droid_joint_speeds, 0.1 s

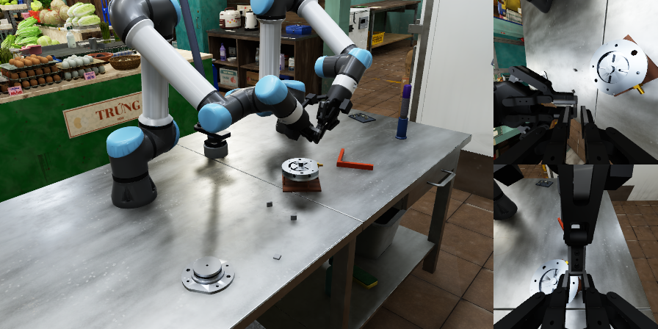R joints 15 9 119 142 47 111, 483 2 197, 0 70 -71, 100 0 -1, 16. L joints 9 4 120 133 45 14, 484 46 208, -2 -71 -70, -4 70 -71, 15. Camera 1184 -959 673, -65 62 -43, 70 71 -4

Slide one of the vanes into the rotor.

[0.00, 0.00, 0.00, 0.00, 0.00, 0.00, 1.00, 0.00, 0.00, 0.00, 0.00, 0.00, 0.00, 1.00]
